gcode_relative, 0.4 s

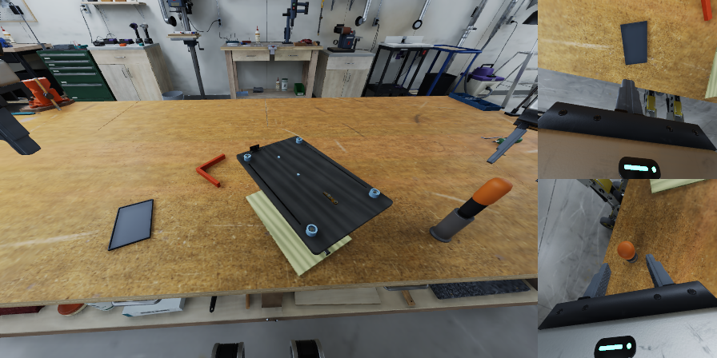R 387 -508 222, -25 43 -87, 86 51 0, 62. L 400 400 281, 0 0 -100, 1 -100 0, 0. Base. Head -2 42. Camera 124 -3 443, 74 -3 -67, -3 -100 0

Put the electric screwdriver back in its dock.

T1 G91 G1 X0.4 Y-0.6 Z1.3
T2 G91 G1 X0.0 Y0.0 Z0.0 A0.0 B0.0 C0.0 S0.1
